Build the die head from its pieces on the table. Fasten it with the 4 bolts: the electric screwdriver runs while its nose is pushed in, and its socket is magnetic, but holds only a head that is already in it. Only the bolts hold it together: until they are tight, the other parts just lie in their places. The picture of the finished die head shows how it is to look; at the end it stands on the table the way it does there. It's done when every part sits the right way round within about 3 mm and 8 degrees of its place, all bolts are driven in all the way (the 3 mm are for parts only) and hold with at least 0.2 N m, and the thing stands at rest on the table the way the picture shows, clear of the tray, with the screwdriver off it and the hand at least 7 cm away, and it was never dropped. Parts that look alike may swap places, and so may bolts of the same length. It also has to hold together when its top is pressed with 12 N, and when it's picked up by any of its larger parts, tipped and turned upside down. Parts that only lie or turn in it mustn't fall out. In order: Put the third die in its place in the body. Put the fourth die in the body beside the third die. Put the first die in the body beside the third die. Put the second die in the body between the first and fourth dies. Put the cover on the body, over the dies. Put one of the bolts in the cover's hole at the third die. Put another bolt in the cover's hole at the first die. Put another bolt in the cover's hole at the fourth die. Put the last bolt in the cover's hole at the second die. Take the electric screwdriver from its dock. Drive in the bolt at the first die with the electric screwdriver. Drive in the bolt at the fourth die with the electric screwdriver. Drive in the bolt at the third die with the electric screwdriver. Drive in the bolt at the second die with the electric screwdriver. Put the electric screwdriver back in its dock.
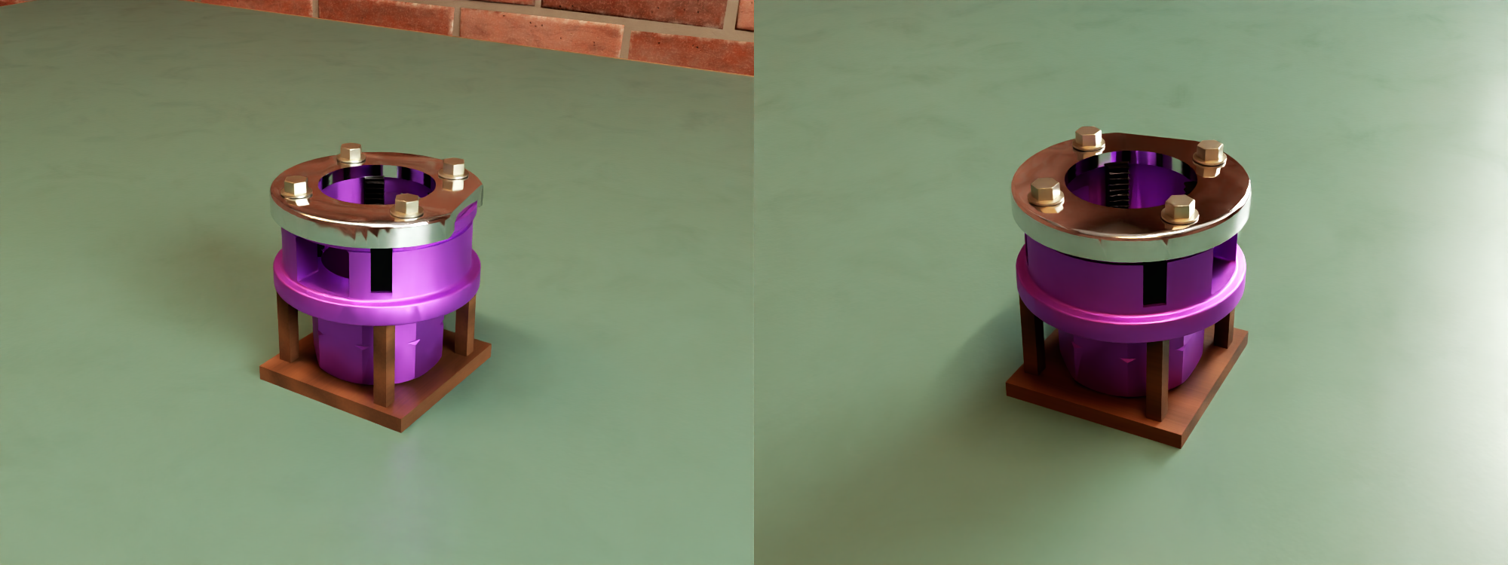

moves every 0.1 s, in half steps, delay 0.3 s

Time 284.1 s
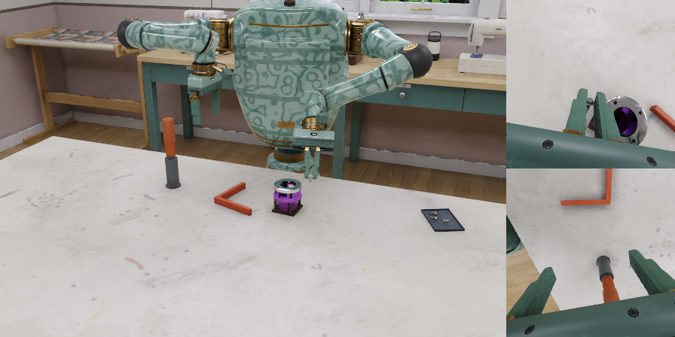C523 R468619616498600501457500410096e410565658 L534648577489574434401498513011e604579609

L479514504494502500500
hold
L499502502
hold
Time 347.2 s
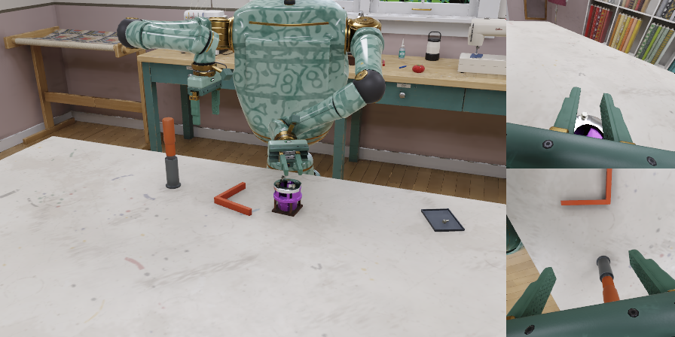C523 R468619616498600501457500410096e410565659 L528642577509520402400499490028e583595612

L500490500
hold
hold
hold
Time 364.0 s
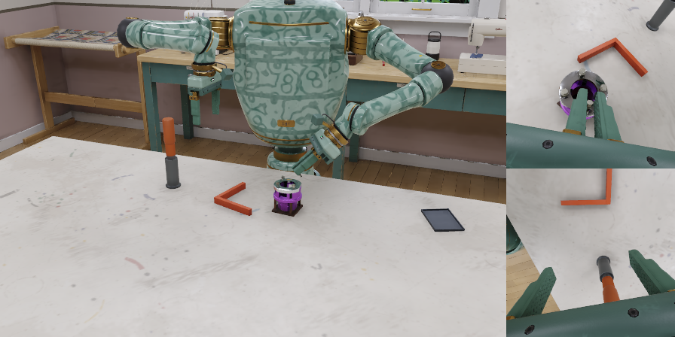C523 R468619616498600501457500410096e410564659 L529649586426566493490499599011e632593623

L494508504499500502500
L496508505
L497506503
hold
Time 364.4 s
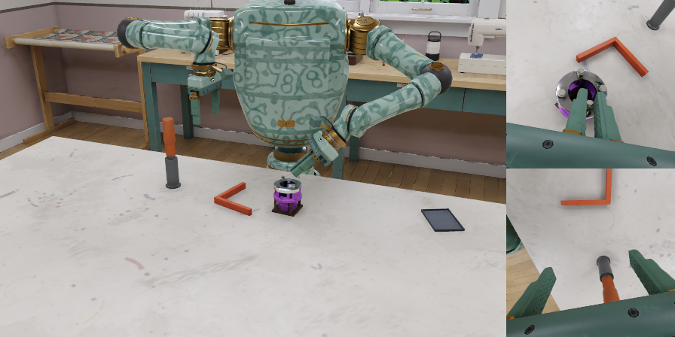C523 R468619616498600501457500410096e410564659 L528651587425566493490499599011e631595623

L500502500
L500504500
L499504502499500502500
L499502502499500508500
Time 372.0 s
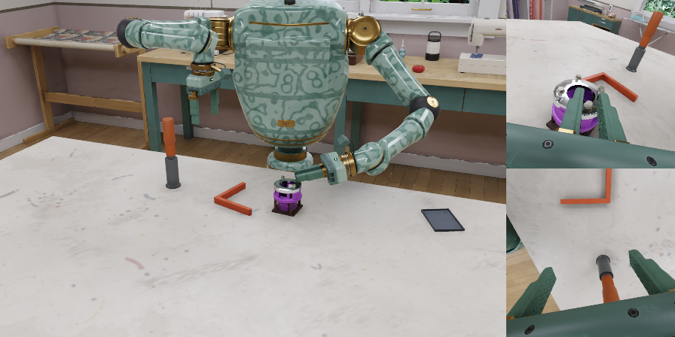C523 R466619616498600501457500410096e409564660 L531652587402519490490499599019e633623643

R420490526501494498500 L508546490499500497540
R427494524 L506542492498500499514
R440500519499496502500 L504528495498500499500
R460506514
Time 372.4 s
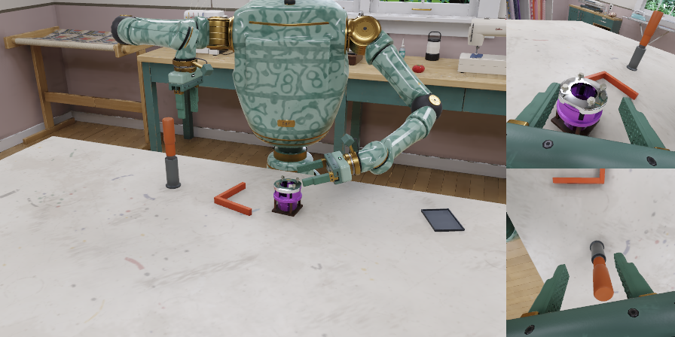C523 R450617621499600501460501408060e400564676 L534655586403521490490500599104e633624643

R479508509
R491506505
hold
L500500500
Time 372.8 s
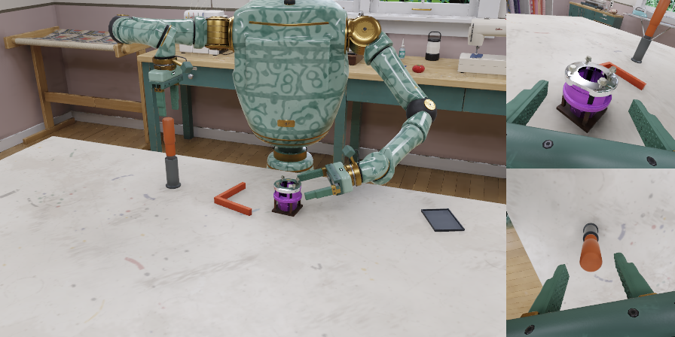C523 R439617625499600501463500407060e397566684 L534660585403521490490501599107e631625644

hold
hold
hold
hold
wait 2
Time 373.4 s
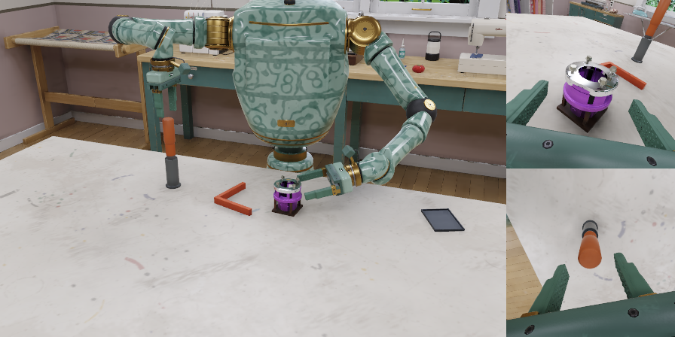C523 R438618625499600501463500407060e397566685 L534660585403521490490501599107e631625643

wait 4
R500510500 L490504498
R502528501 L476512496500500500496
R501550503 L463516496
R499564502501500498491 L458516496500500500489
R499566502 L462514497
R500558500500500500495 L470508499
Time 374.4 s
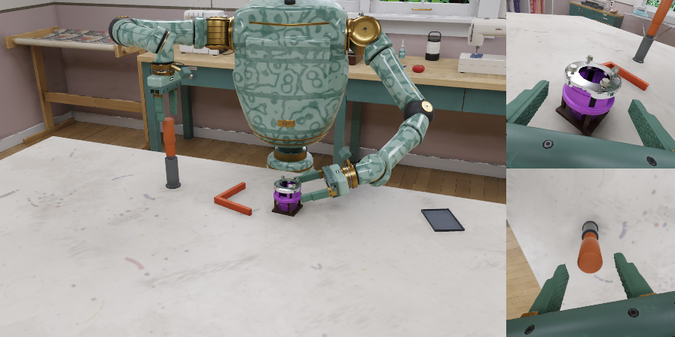C523 R438622625499600501463500407060e397567684 L531662584403521490490501599103e629626643

R500546500 L481502499
R501536503
R501522503
hold
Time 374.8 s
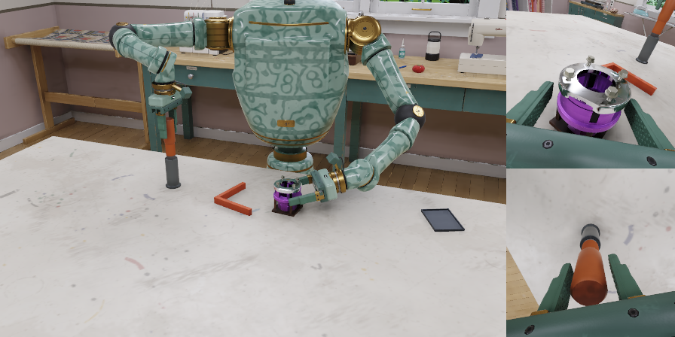C523 R438637625499600502463501407046e397573683 L523665583403521490490501599094e621629640

R500500500
R500498500500500500460 L499500502500500500474
R500498500500500500460
R500500500500500500460
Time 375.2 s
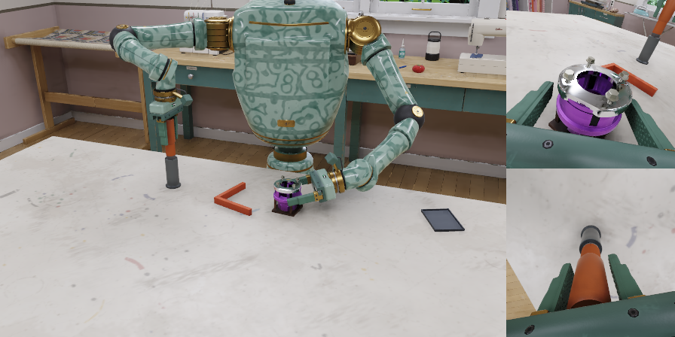C523 R438640625499600501463501407046e397574683 L523665583403521490490501599094e621629640

hold
hold
hold
hold
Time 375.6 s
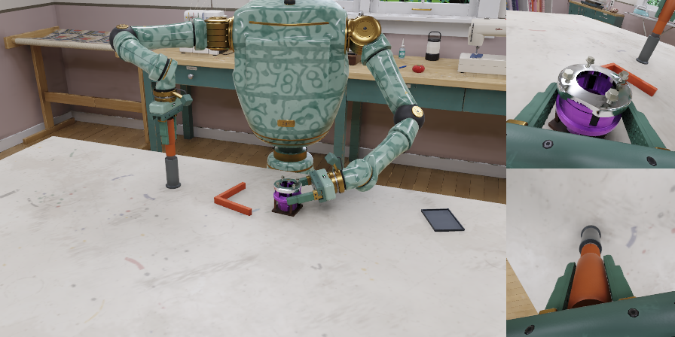C523 R438640625499600502463501407034e397574683 L523665583403521490490501599080e621629640

hold
hold
hold
hold
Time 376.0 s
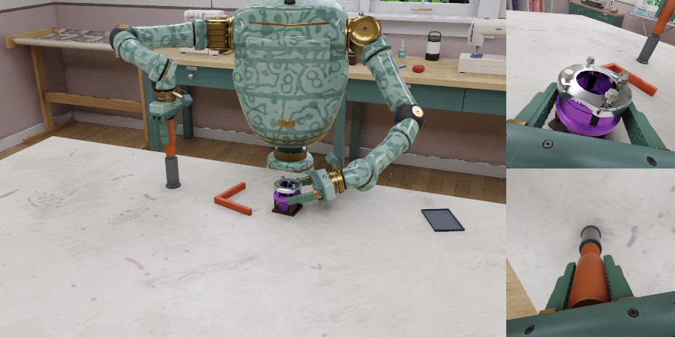C523 R438640625499600502463501407034e397574683 L523665583403521490490501599080e621629640

hold
hold
hold
hold
hold
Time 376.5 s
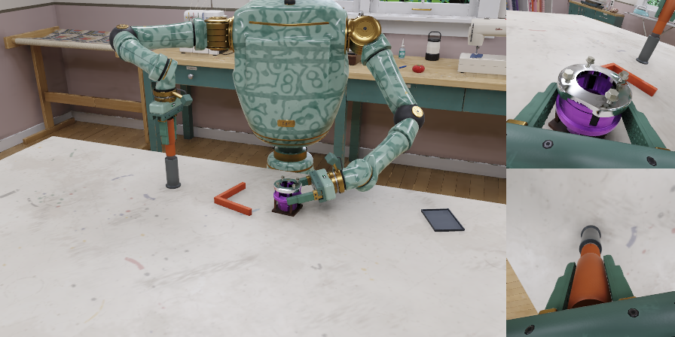C523 R438640625499600502463501407034e397574683 L523665583403521490490501599080e621629640

hold
hold
hold
hold
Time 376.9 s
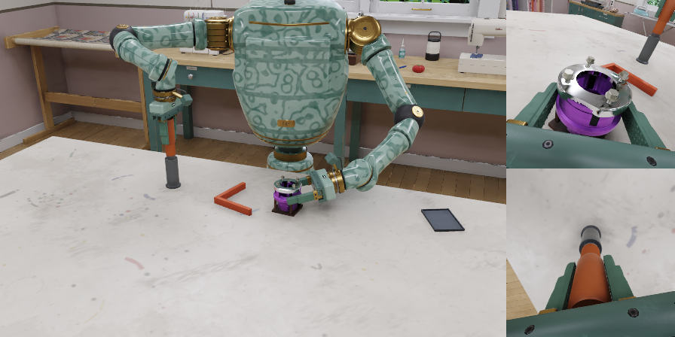C523 R438640625499600502463501407034e397574683 L523665583403521490490501599080e621629640

hold
hold
hold
hold
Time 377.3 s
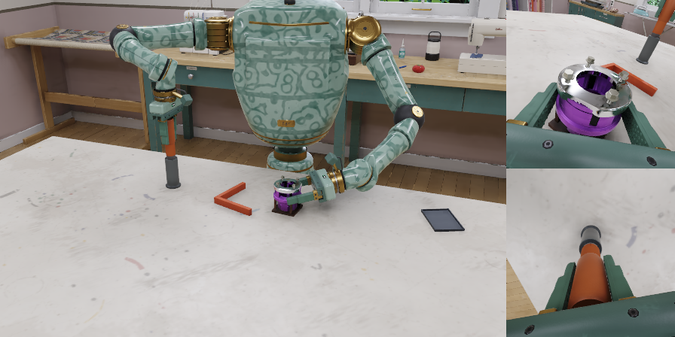C523 R438640625499600502463501407034e397574683 L523665583403521490490501599080e621629640

hold
hold
hold
hold
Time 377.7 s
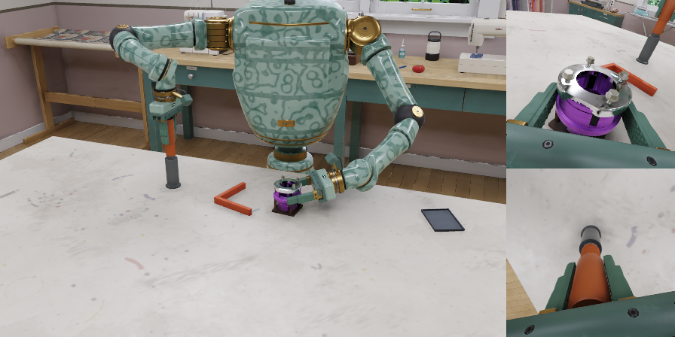C523 R438640625499600502463501407034e397574683 L523665583403521490490501599080e621629640

hold
hold
hold
hold
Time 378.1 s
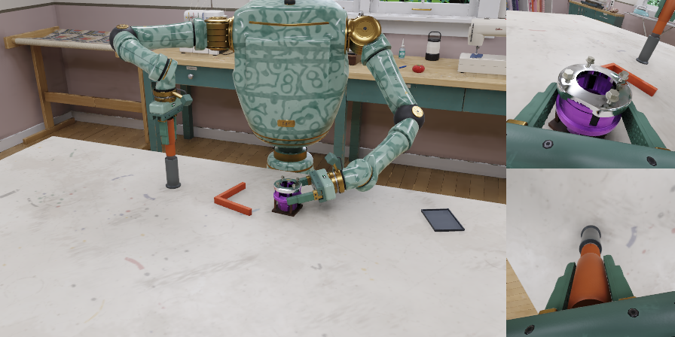C523 R438640625499600502463501407034e397574683 L523665583403521490490501599080e621629640

hold
hold
hold
hold
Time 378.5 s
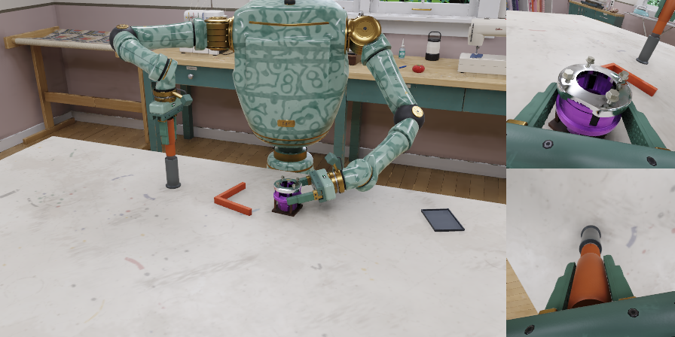C523 R438640625499600502463501407034e397574683 L523665583403521490490501599080e621629640

hold
hold
hold
hold
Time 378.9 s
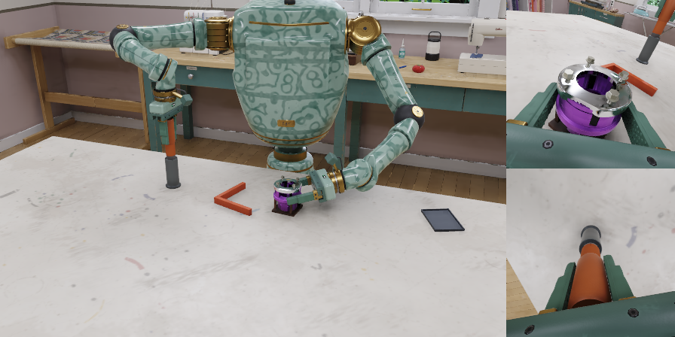C523 R438640625499600502463501407034e397574683 L523665583403521490490501599080e621629640

hold
hold
hold
hold
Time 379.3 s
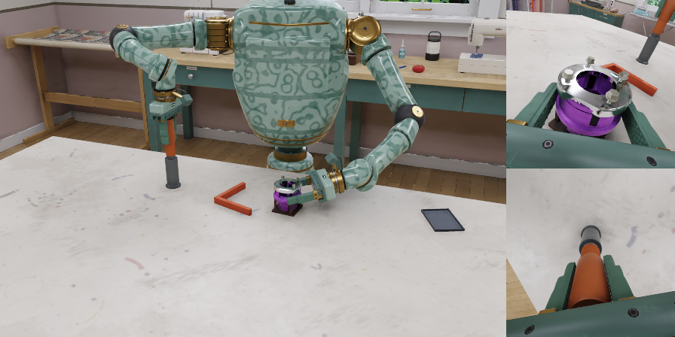C523 R438640625499600502463501407034e397574683 L523665583403521490490501599080e621629640

hold
hold
hold
hold
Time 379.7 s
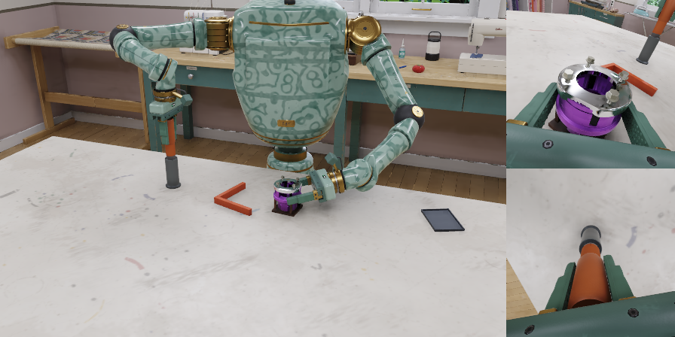C523 R438640625499600502463501407034e397574683 L523665583403521490490501599080e621629640

hold
hold
hold
hold
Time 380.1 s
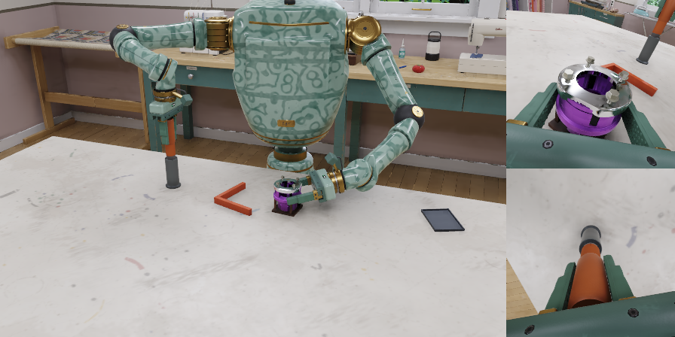C523 R438640625499600502463501407034e397574683 L523665583403521490490501599080e621629640

R500488500
R500472500
R499448502
R502426501
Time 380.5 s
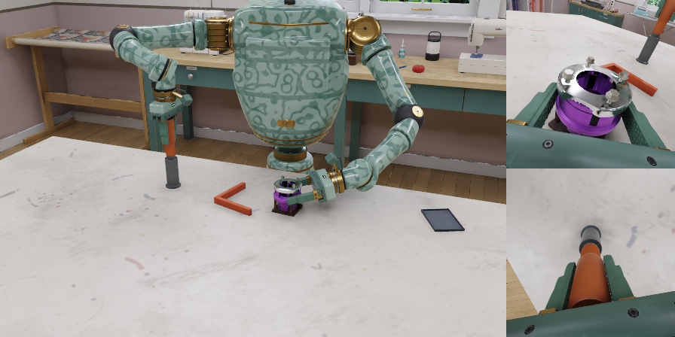C523 R438640625499600502463501407034e397574683 L523665583403521490490501599080e621629640

R502414501
R502416501
R507432499500502500500
R515452495500504500500
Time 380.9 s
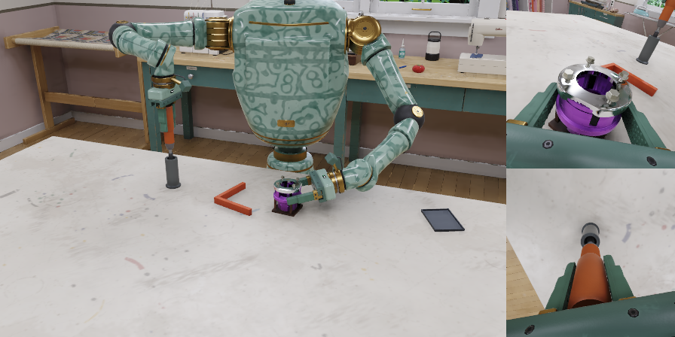C523 R438625625499600501463501407034e397569684 L523665583403521490490501599080e621629640

R537470485500510500500e514478467
R564482475500518500500
R584488469500522500500
R593492467500524500500
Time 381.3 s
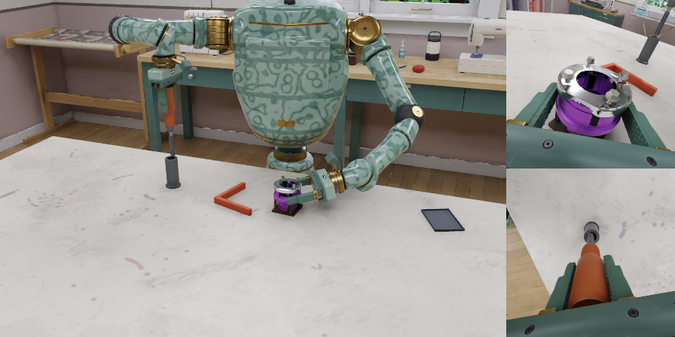C523 R442615624499600501459501409034e399564681 L523665583403521490490501599080e621629640

R594494465498526499500
R594496465498526499500
R596498466498526499500
R596500466498526499500
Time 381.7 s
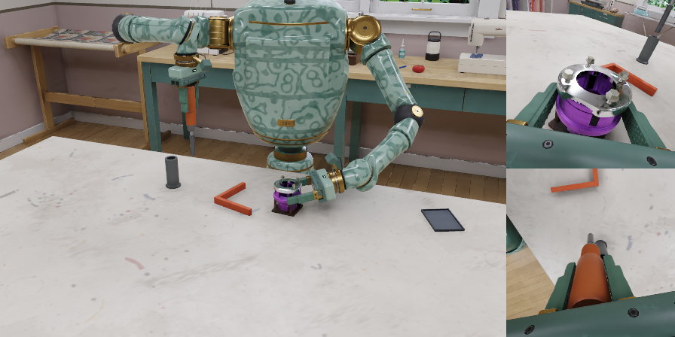C523 R459613617499600502445501416034e405562668 L523665583403521490490501599080e621629640

R596498466498524499500
R594498465499524497500
R594498465499526497500
R594498465500526500500
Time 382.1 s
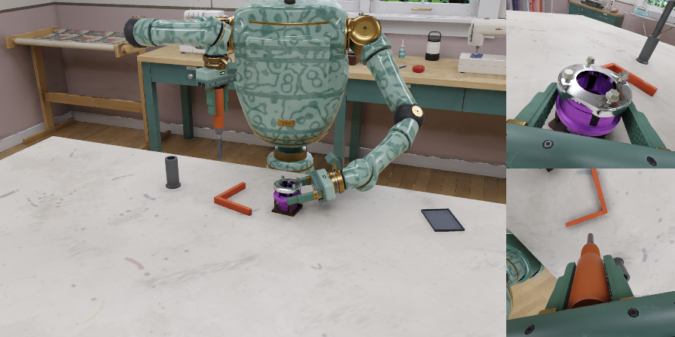C523 R482613608499600502428501430034e421563647 L523665583403521490490501599080e621629640

R595498463500526500500
R595498463498526499500
R590500465498524499500
R582502469498522499500
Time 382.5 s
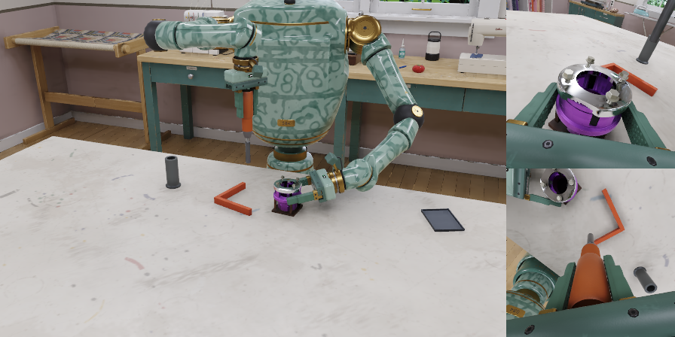C523 R503613600500600503416501445034e440563636 L523665583403521490490501599080e621629640

R558508479498516499500
R530518491498508499500
R508516497
hold
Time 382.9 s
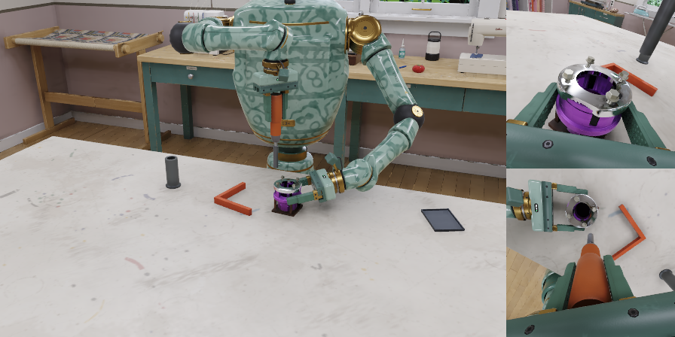C523 R520614594500600502409501459034e457564630 L523665583403521490490501599080e621629640

hold
R499498502
hold
hold
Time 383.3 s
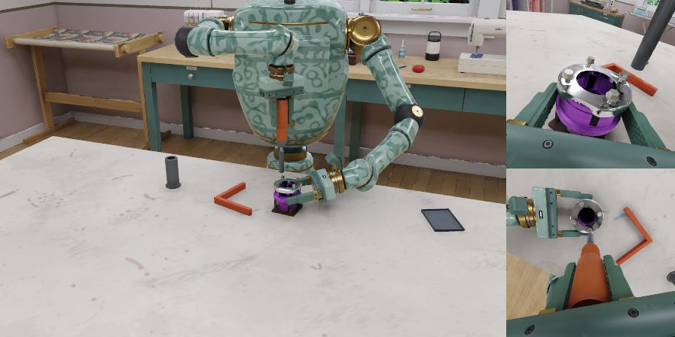C523 R521617593501600502408501460034e458566630 L523665583403521490490501599080e621629640

hold
hold
hold
hold
